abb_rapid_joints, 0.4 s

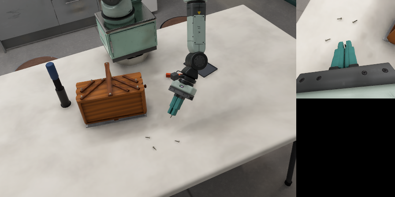R joints -42 69 -31 96 -46 27 -46, 545 -10 75, 35 -65 -67, -88 -47 -1, 6. Camera 1240 -337 920, -67 22 -70, 38 92 -8
MoveAbsJ [-42.2,68.9,-31.5,95.8,-45.9,27.0,-46.0], vmax, fine, tool0;
g_MoveTo 5.8;

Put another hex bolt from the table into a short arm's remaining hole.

MoveAbsJ [-26.2,48.4,-17.9,102.5,-33.8,37.2,-60.7], vmax, fine, tool0;
g_MoveTo 0.2;
